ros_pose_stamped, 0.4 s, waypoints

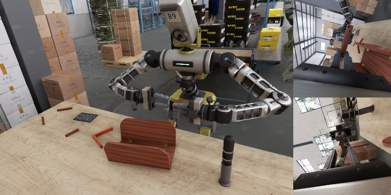R 348 1 1019, 3 100 -1, 0 -1 -100, 36. L 380 65 1018, -3 -100 -1, -1 1 -100, 13. Base. Camera 1119 385 1462, -76 -49 -43, -50 86 -10
right_pose: {position: {x: 0.3485, y: 0.0013, z: 1.0188}, orientation: {x: -0.709, y: 0.010, z: -0.009, w: 0.705}}
right_gripper: {position: 0.0356}
left_pose: {position: {x: 0.3796, y: 0.0645, z: 1.0182}, orientation: {x: -0.007, y: -0.711, z: 0.703, w: 0.012}}
left_gripper: {position: 0.0125}
base: {forward: 0.0000, left: 0.0000, turn_left: 0.000}

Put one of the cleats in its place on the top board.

right_pose: {position: {x: 0.3461, y: 0.0461, z: 1.0202}, orientation: {x: -0.707, y: 0.011, z: -0.010, w: 0.707}}
left_pose: {position: {x: 0.3800, y: 0.0636, z: 1.0199}, orientation: {x: -0.007, y: -0.708, z: 0.706, w: 0.009}}
left_gripper: {position: 0.0000}
